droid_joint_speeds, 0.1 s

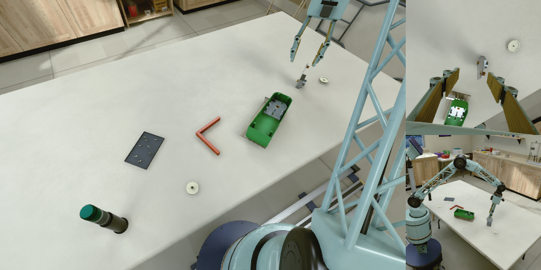R joints 14 44 81 -1 68 8, 822 -208 146, -22 5 -98, -36 -93 4, 80. Torso joints 7. Base. Head 2 57. Camera 50 213 664, 55 2 -84, 4 -100 0

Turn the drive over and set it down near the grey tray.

[0.28, -0.12, 0.24, 0.55, -0.26, -1.49, 0.54, 0.000, 0.000, 0.000, 0.00, 0.00, 0.00]
